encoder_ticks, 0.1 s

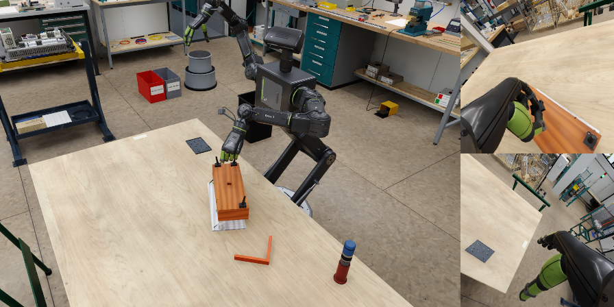R joints 23 124 23 98 123 -90 19, 308 -382 521, 0 0 -100, 100 0 0, 96, tips 15 -12 123, 21 106 124, 4 106 125, -13 107 122, -28 104 102. L joints 107 53 -102 112 62 -81 101, 527 243 217, 11 -17 -98, -80 -60 1, 7, tips 17 -31 107, 18 -61 108, 7 -45 63, -10 -43 56, -22 -41 51. Torso joints 362. Base. Camera 1195 1302 1103, -45 -69 -56, -84 54 2
2306,3459,2306,3163,3451,1020,2267,96,15,-12,123,21,106,124,4,106,125,-13,107,122,-28,104,102,3260,2654,891,3320,2753,1123,3201,7,17,-31,107,18,-61,108,7,-45,63,-10,-43,56,-22,-41,51,362,0,0,2048

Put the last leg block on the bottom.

2306,3459,2307,3163,3451,1020,2267,96,15,-12,123,21,106,124,4,106,125,-13,107,122,-28,104,102,3249,2661,895,3244,2742,1117,3194,0,17,-36,104,19,-54,104,7,-45,63,-11,-43,56,-21,-41,52,362,0,0,2048
